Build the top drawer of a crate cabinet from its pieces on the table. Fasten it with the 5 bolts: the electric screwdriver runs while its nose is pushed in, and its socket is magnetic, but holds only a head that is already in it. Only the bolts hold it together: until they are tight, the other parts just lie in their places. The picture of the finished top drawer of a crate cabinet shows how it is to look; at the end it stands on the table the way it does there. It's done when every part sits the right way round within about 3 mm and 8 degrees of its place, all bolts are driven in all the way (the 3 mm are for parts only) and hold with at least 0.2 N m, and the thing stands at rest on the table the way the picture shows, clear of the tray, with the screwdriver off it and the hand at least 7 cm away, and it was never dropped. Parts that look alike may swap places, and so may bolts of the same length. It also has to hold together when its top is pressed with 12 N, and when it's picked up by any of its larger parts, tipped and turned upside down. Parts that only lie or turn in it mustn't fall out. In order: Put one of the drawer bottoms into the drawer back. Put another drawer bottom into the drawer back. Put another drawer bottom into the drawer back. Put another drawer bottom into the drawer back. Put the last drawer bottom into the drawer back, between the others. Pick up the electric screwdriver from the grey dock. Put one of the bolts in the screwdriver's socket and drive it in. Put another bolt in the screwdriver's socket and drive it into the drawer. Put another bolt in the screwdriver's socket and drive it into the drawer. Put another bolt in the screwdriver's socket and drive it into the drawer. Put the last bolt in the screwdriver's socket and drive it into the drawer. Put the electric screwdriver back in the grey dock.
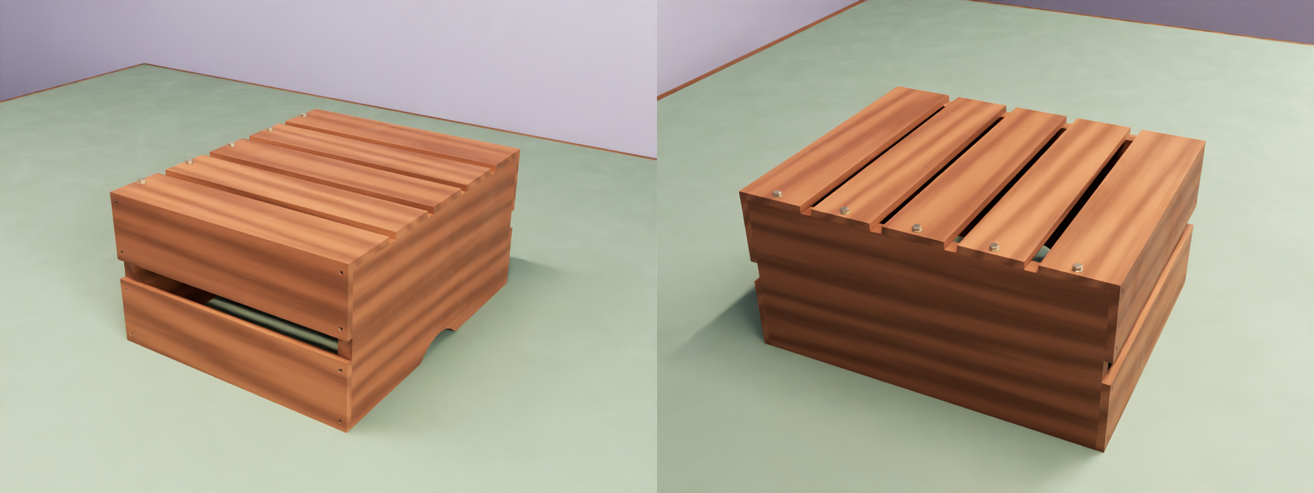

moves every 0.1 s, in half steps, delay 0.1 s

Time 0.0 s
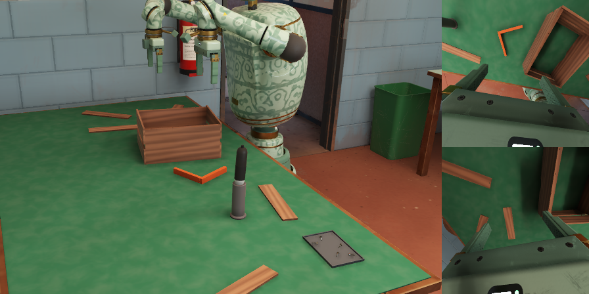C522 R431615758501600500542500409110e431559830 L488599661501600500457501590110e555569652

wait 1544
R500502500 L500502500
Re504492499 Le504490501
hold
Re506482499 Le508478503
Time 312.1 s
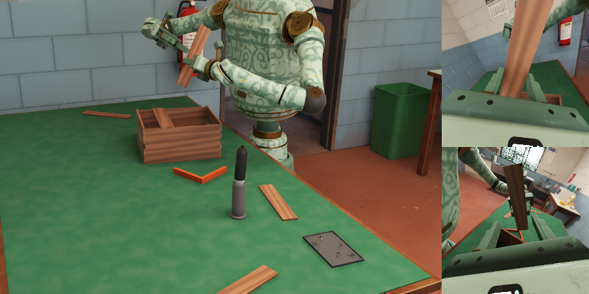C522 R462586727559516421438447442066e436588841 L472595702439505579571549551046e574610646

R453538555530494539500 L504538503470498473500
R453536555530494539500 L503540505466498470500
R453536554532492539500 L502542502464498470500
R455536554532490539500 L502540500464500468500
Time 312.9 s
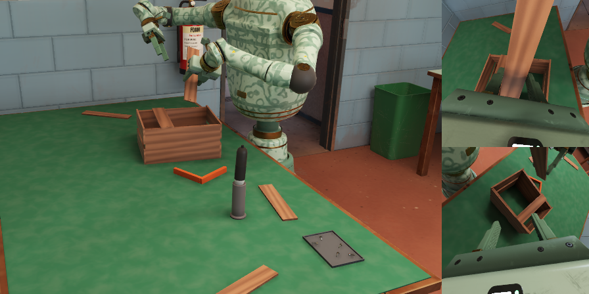C522 R441602752538578450478455413066e436574848 L473613702454566559589533531046e562590637

R450534559535488534500 L504536499464496470500
R450534559535486534500 L506534499464496470500
R450532559535484534500 L508534499464496470500
R451526557536486532500 L507536497464496470500
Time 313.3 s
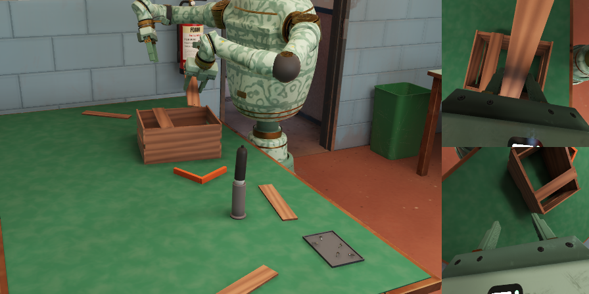C522 R430609764521594474496474404066e436572847 L474621702470587538594521527046e550582637

R456522550532488527500 L507536497462496470500
R464518539527490522500 L507534497464496472500
R475512529520492517500 L505532497467498475500
R485506518513494510500 L505534497473498480500
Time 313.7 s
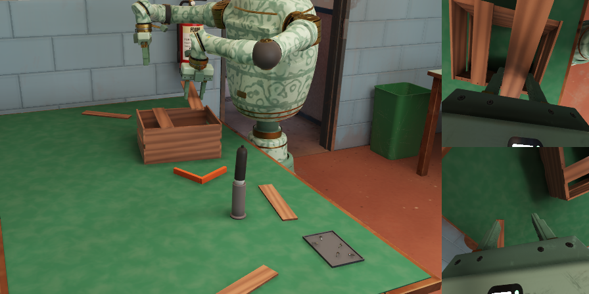C522 R420613774504600495507495400066e435571846 L475628701489599513596507526046e535573643

R495502509 L504540499480498485500
L504544499487498490500
L502542500
L502534500498500500500
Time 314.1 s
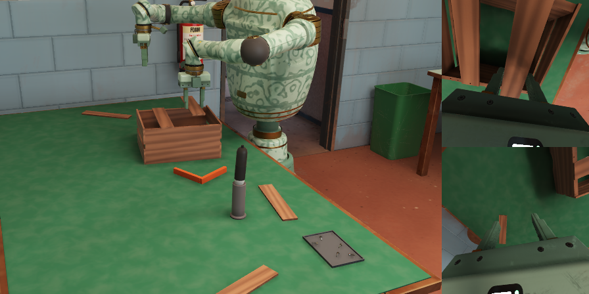C522 R419614776501600499509499400066e434571845 L475637700500600500596500527046e526572649

L502524500
L502516500
hold
L500502500
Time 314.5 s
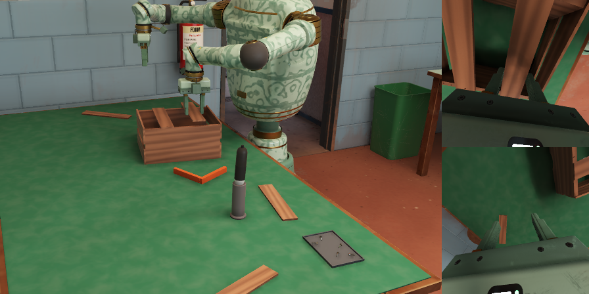C522 R419614776501600499509499400066e434571845 L475642700500600499596501527046e526576650

hold
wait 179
L500500500
L500504500
L500508500
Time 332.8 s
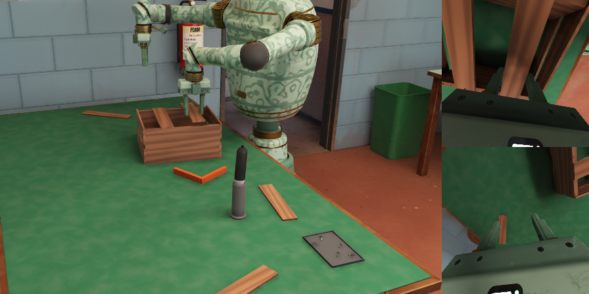C522 R419614776501600499509499400066e434571845 L475643700499600499596501527046e526576650

L502510500
L502508502
L500506502
L500506502
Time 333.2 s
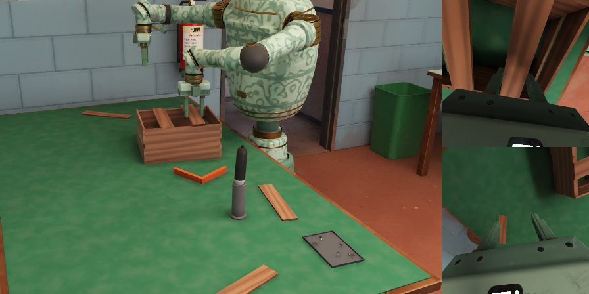C522 R419614776501600499509499400066e434571845 L475645701499600499596501527046e526577650

L502506502
L502506502
L502506500
L502504500
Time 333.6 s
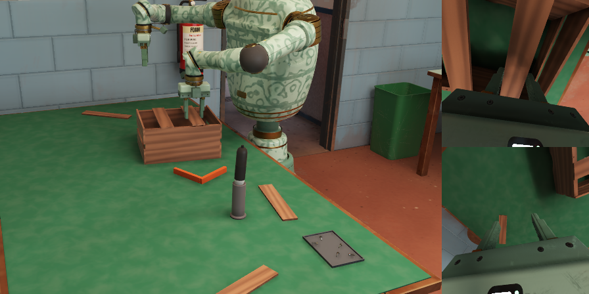C522 R419614776501600499509499400066e434571845 L475646701499600499596501527046e526578650

L502504500
hold
hold
hold
hold
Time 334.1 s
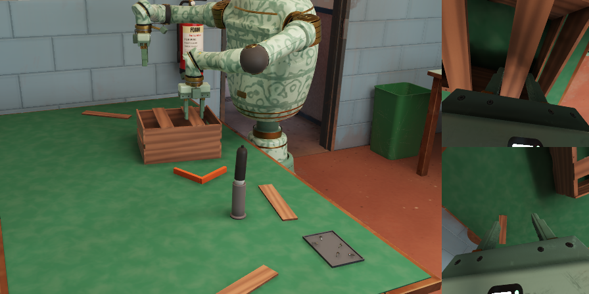C522 R419614776501600499509499400066e434571845 L475647700499600499596501527046e526579650

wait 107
L502502502500500500514
L502502502500500500511
hold
L500498500
hold
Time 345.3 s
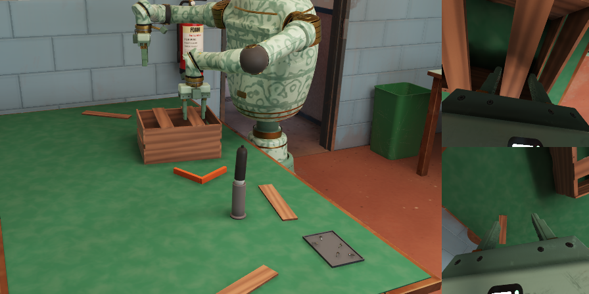C522 R419614776501600499509499400066e434571845 L475647701499600499596501527057e526579650

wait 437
R502498500 L502490500
R502496500 L502478500
R502488502 L500456500
R500482502 L500434500
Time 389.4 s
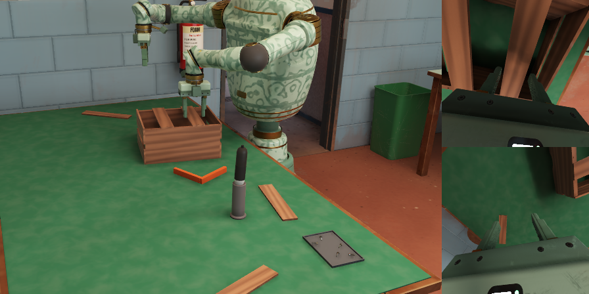C522 R419613776501600499509499400066e434571845 L476644701499600499596501527057e526578650

R493486505502502502500 L505420495
R489498508 L512418488
R476516514500506500500 L523430469
R464536521500508500500 L536446451
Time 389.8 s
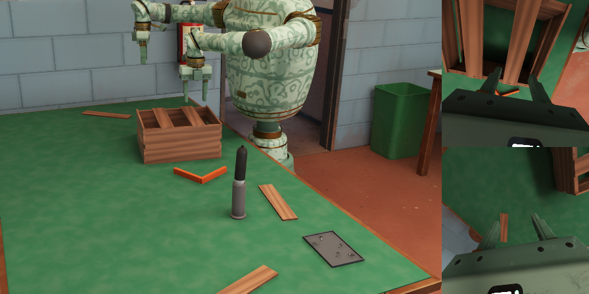C522 R417612777500600500508500400066e434570845 L477627699499600499596501527057e527566648

R453556527500510500500 L549466435
R446568532500512500500 L556480426
R444574538500512502500 L563486421
R443576540500512502500 L565488417
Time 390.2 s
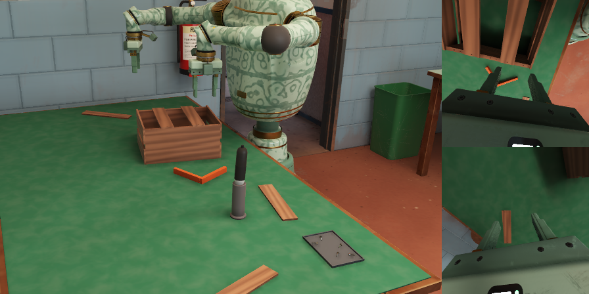C522 R407624783501600500499500400066e436573848 L487621685499600499596501527057e541561639

R444578538500512502500 L568488415
R446578536500512502500 L566490415
R446578536500514502500 L566490415
R444578536500514502500 L566488413
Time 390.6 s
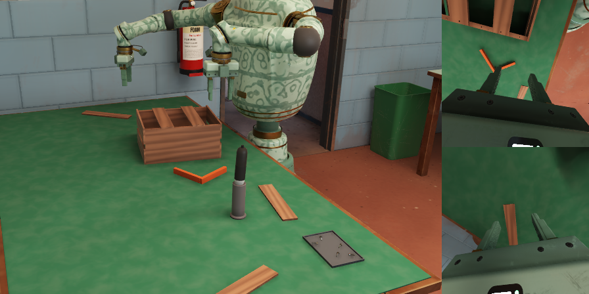C522 R395641791501600499490500400066e437578849 L501618667499600500596501527057e562561632

R442578534500512502500 L566486415
R440576533500512502500 L564488415
R447572530500512502500 L559488422
R456566526500510502500 L551490433
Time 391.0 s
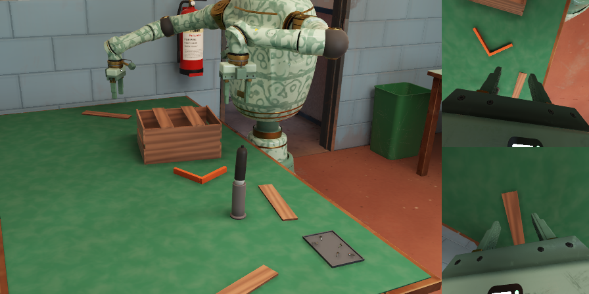C522 R383658798501600499481500402066e436584844 L515615649499600500596501527057e583562632

R467556519500508502500 L538492451
R476546512 L526494465
R487534508 L515496482
R495522505
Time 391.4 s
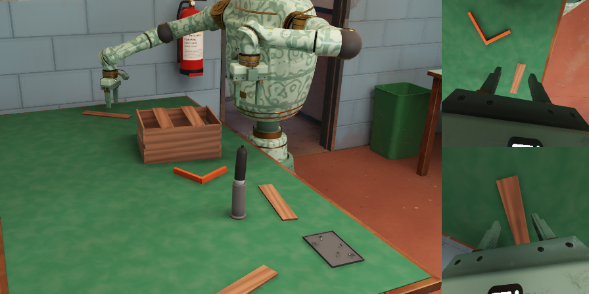C522 R376669802501600499476499403066e435590837 L522614640499600499596501527057e594562634

R500512502500502502500
R500508500
hold
hold
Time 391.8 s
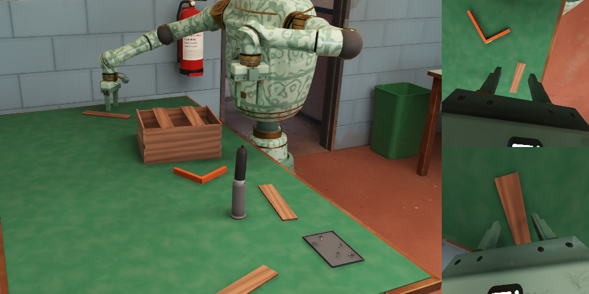C522 R376672802500600499476499403066e435592836 L522614640499600499596501527057e594562634

R502500500
R502500500
hold
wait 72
R500500500500500500493
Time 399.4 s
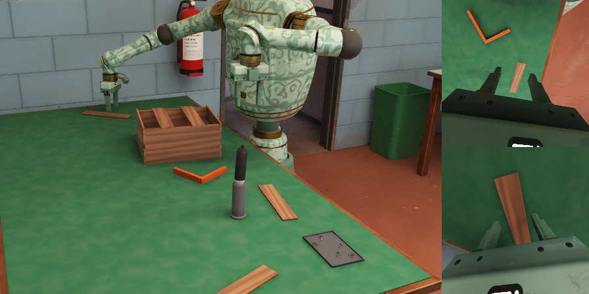C522 R376672802500600499476499403066e435592836 L522614640499600499596501527057e594562634

R500504500
R500510500500500500496
R502520498
R502526498
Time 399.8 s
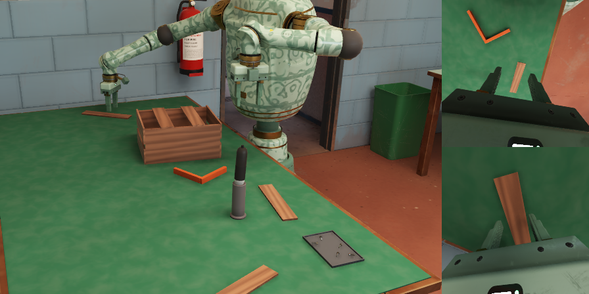C522 R376673802500600499476499403055e435593836 L522614640499600499596501527057e594562634

R502528500502498500500
R500526500
R500518500
R500508502
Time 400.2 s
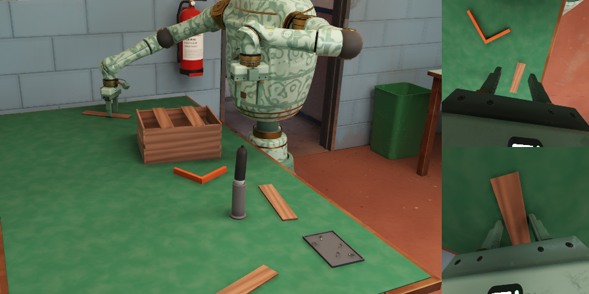C522 R376679802500600500477500403055e435596833 L522614640499600499596501527057e594562634

hold
hold
R500500500500500500493
hold
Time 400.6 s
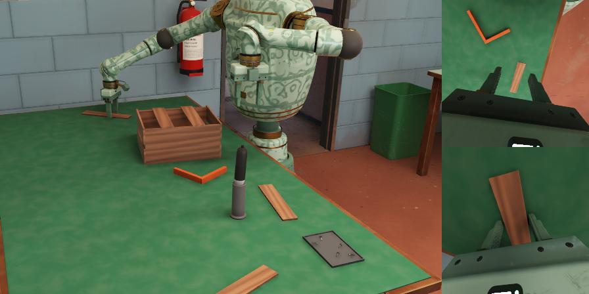C522 R376680802500600500477500403055e435596832 L522614640499600499596501527057e594562634

R502500500500500500493
R502498500
hold
hold
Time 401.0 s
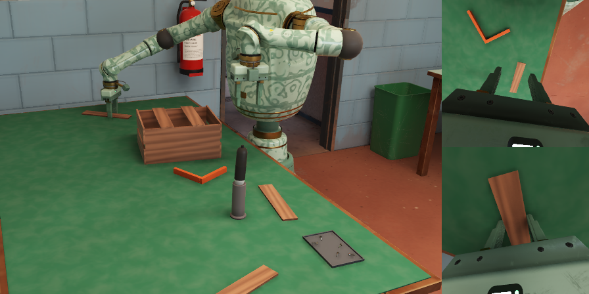C522 R376680802500600500477500403046e435596832 L522614640499600499596501527057e594562634

R500498500498500500493
R500498500498500500504
hold
R500500500
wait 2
R500500500500500500500
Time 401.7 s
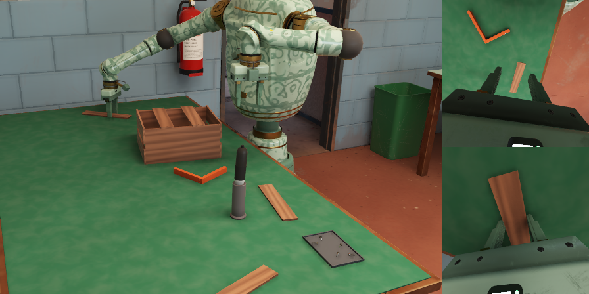C522 R376680802500600499477499403046e435596832 L522614640499600499596501527057e594562634

hold
R502498500
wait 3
R500500500
hold
hold
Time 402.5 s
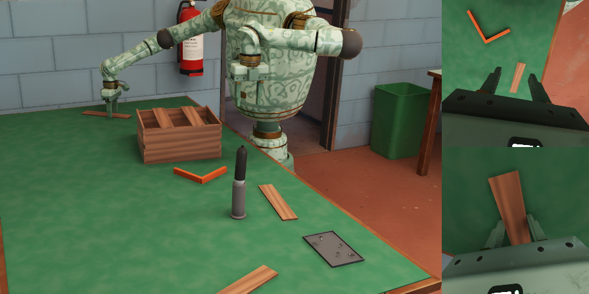C522 R376680802500600499477499403046e435596832 L522614640499600499596501527057e594562634

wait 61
R500498500
R500492500
R500484500
R500474500
R502466498500498500500
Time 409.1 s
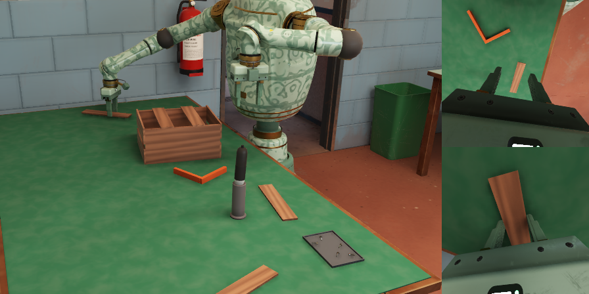C522 R376678802500600499477499403046e435596833 L522614640499600499596501527057e594562634

R505456491500494500500
R514450478500486500500
R522446463500476500500
R528444448500466500500
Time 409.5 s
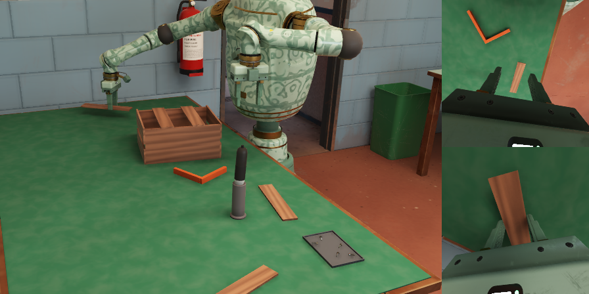C522 R378669798500600499484499401046e435592837 L522614640499600499596501527057e594562634

R534444434500458500500
R540444425500452498500
R542444426500450498500
R544444428500448498500
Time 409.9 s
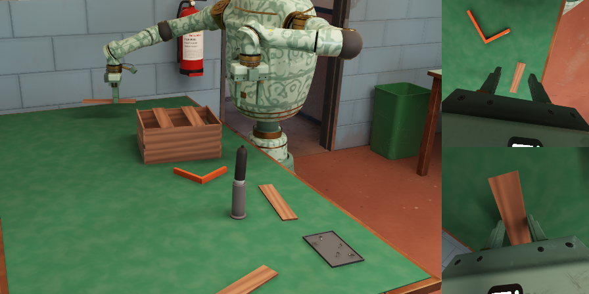C522 R385657784500600499515499401046e434588837 L522614640499600499596501527057e594562634

R544444426500448498500
R544444422500450500500
R545448420500450500500
R544454422500448500500
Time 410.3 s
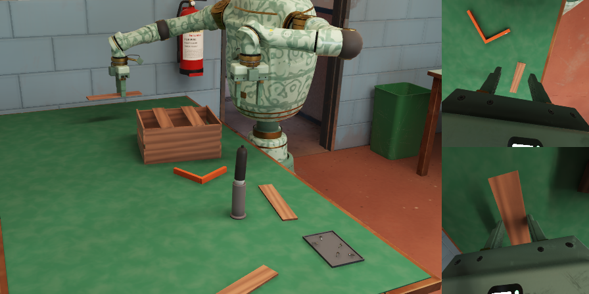C522 R394645768500600500551500414046e432587832 L522614640499600499596501527057e594562634

R544462422500450498500
R543470418500450498500
R544482412500450500500
R546492410500450500500
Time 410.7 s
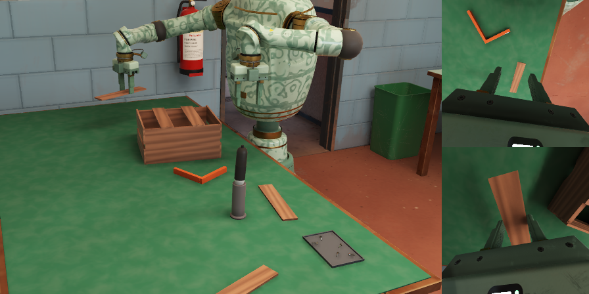C522 R404638751501600500579500439046e428586821 L522614640499600499596501527057e594562634

R549496408498450500500
R551496409498450500500
R553496409498450500500
R552494411500450500500
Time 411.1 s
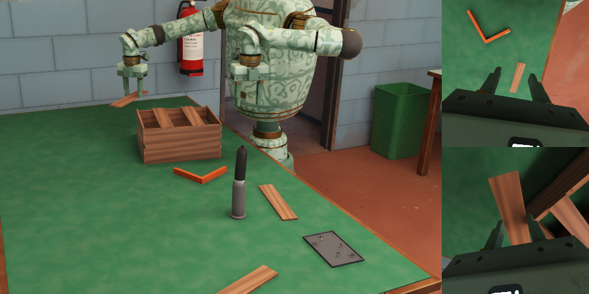C522 R414637731501600500596499472046e428588804 L522614640499600499596501527057e594562634

R550496413500450502500
R549498417498452502500
R544500424498458500500
R536504435498464500500
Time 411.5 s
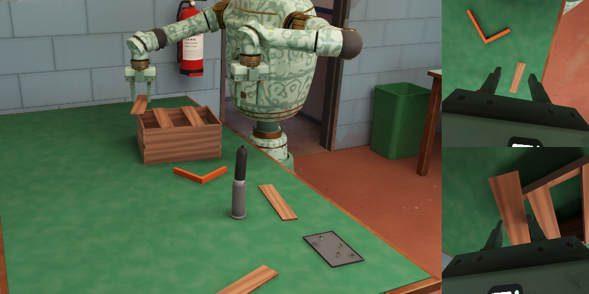C522 R425637712501600500600499508046e431589787 L522614640499600499596501527057e594562634

R526512451498472500500
R517520470500482500500
R506522487
R500520498
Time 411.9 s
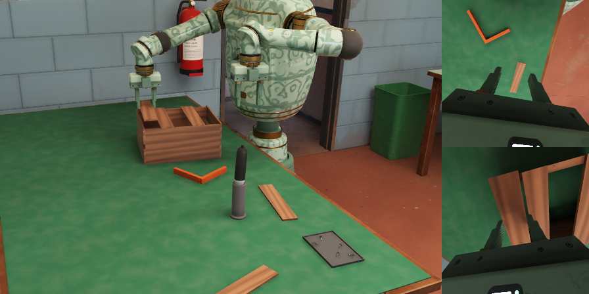C522 R430640703501600501597499526046e435591776 L522614640499600499596501527057e594562634

R500514502498500502500
R500508500
R500504500
hold
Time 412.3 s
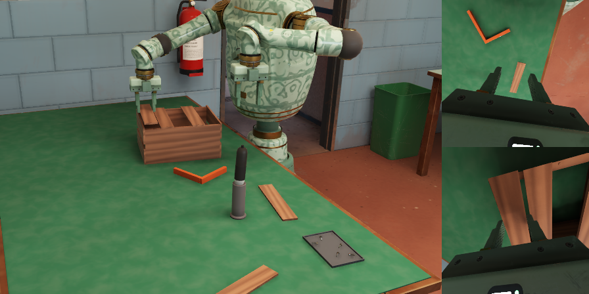C522 R430643703500600500597500526046e436593776 L522614640499600499596501527057e594562634

hold
hold
hold
R502498500
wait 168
R502502502
R502506502
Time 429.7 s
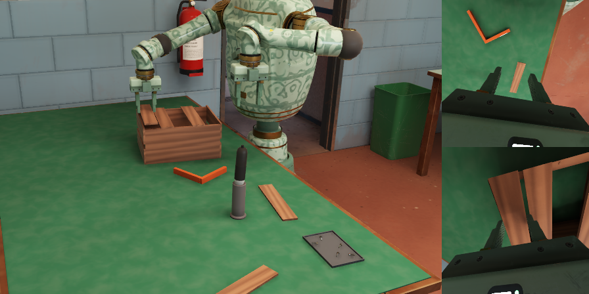C522 R430643703500600500597500526046e436593776 L522614640499600499596501527057e594562634

R502508500
R502508500
R502508500
R502508500
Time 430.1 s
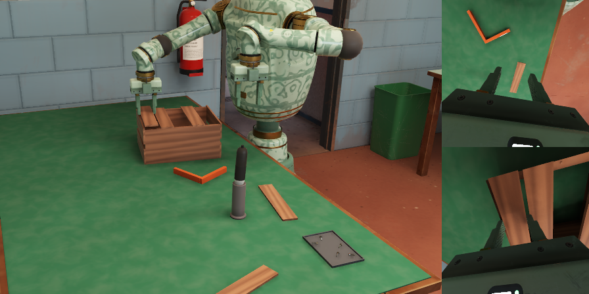C522 R430645703500600500597500526046e436594776 L522614640499600499596501527057e594562634

R502506500
R500502500
R500500500
hold
R500500502
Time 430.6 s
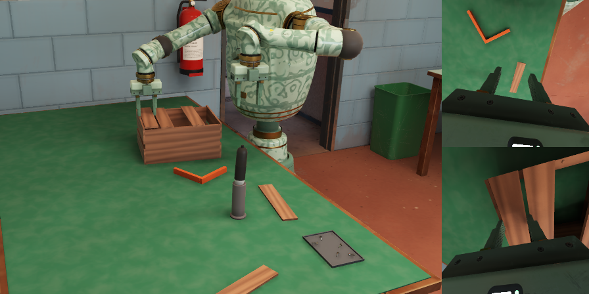C522 R430646703500600500597500526046e437595776 L522614640499600499596501527057e594562634

hold
hold
hold
hold
hold
hold
hold
R500500500
hold
hold
hold
hold
hold
hold
hold
hold
hold
hold
hold
hold
hold
hold
hold
hold
hold
hold
hold
hold
hold
hold
hold
hold
hold
hold
hold
hold
hold
hold
hold
hold
hold
hold
hold
hold
hold
hold
hold
hold
hold
hold
hold
hold
hold
hold
hold
hold
hold
hold
hold
hold
hold
hold
hold
hold
hold
hold
hold
hold
hold
hold
hold
hold
hold
hold
hold
hold
hold
hold
hold
hold
hold
hold
hold
hold
hold
hold
hold
hold
hold
hold
hold
hold
hold
hold
hold
hold
hold
hold
hold
hold
hold
hold
hold
hold
hold
hold
hold
hold
hold
hold
hold
hold
hold
hold
hold
hold
hold
R500498500
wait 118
R502500500500498500514
R502500500500498500511
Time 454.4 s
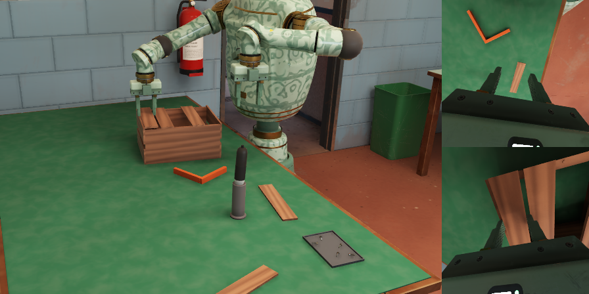C522 R430646703500600500597500526046e437595776 L522614640499600499596501527057e594562634

hold
hold
hold
hold
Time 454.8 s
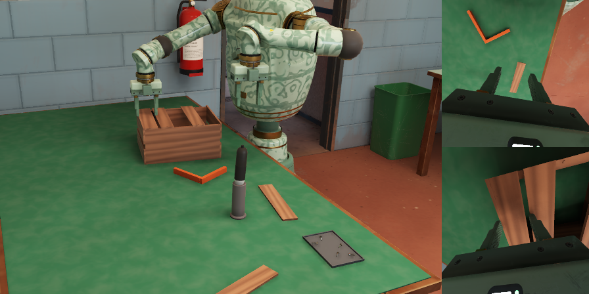C522 R430646703500600500596500527057e437595776 L522614640499600499596501527057e594562634

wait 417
R500498500
R500494500 L500496500
R500490500 L500492500
R500484500 L500484500
R499478504 L502480498
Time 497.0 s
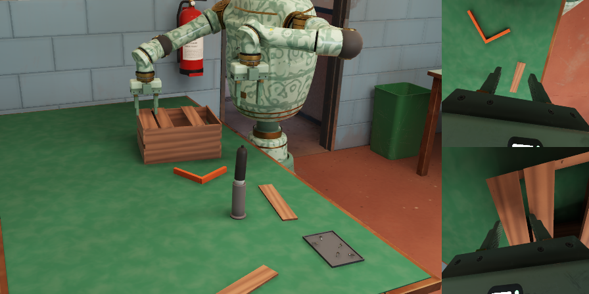C522 R430645703500600500596500527057e437594776 L522613640499600499596501527057e594562634

R498472512e493492509 L509480493
R494470523 L520482487500502500509
R491472545 L538486479
R488476563 L551492469500504498500
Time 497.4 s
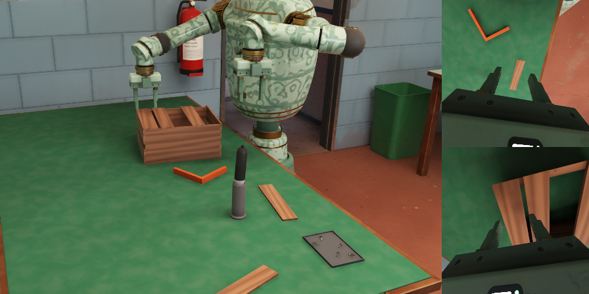C522 R429639706500600500596500527057e435592778 L525609638499600499597501526066e596561634

R489478581 L567500458500506498500
R490480592 L576504451500506500500
R487480595 L583506450500506500500
R485480597 L585508450498506500500
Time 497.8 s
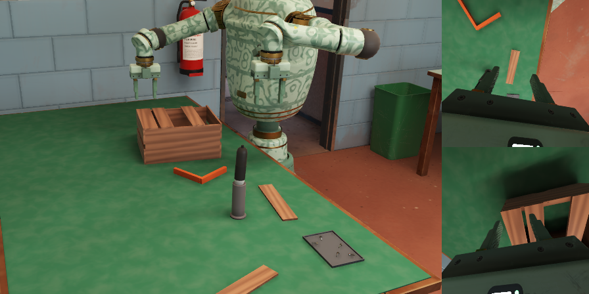C522 R427635723500600499596500527057e429590794 L539609628499600500597501522066e609563639

R482482601e494488594 L585508448498506500500
R482484601 L583506448500506500500
R482484602 L583506448500504498500
R480482600 L583506448498504498500
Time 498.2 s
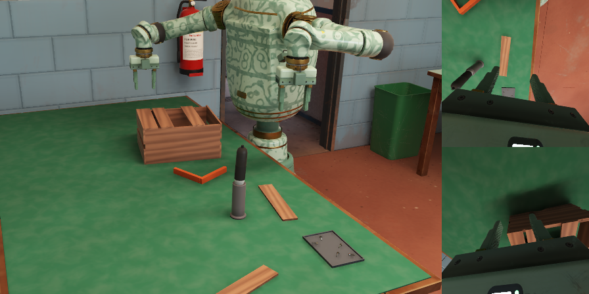C522 R423631744500600499596500527057e428587814 L557611617499600500598501518066e621564647

R481480598 L583506448498506500500
R481478596 L583506446500506500500
R481478594 L583508446500506500500e519512519
R481480594 L583508446498506500500
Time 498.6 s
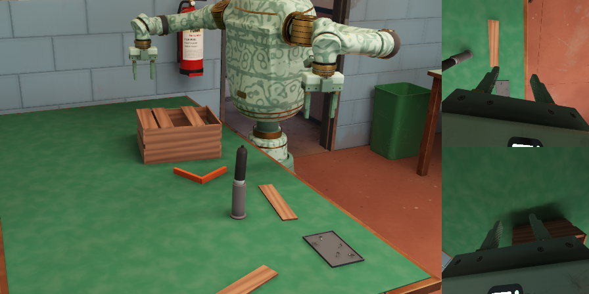C522 R419626765500600499596500527057e431582834 L575612606499600500599501514066e629565653

R483482597 L583506446498506498500
R485480599 L583504446498506498500
R484480601 L585508448498506500500
R483480599 L580508452498506500500
